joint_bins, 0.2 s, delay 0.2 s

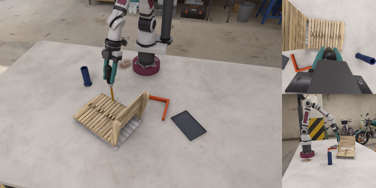R joints 13 7 124 -16 34 8, 364 -99 193, 30 -14 -94, -40 -92 1, 31. Camera 993 191 765, -69 -16 -70, -22 98 -1

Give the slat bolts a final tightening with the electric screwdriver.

128 128 128 128 129 128 2
